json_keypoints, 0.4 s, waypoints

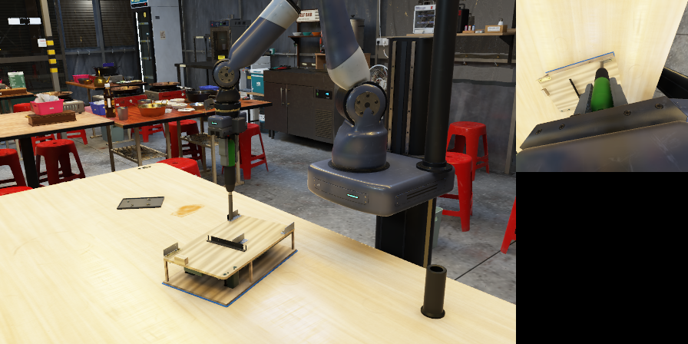R 350 -190 1004, 1 -1 -100, -94 -33 0, 30. Base. Camera 1016 822 1332, -57 -77 -29, -79 61 -3
{"arm": {"points": [348.9, -189.1, 1123.5, 373.6, -181.8, 1003.7, 326.2, -198.6, 1003.4]}, "base": [0.0, 0.0, 0.000]}

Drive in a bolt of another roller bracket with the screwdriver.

{"arm": {"points": [348.7, -189.2, 1119.3, 359.0, -185.9, 999.4, 340.2, -192.6, 999.2]}, "base": [0.0, 0.2, 0.000]}
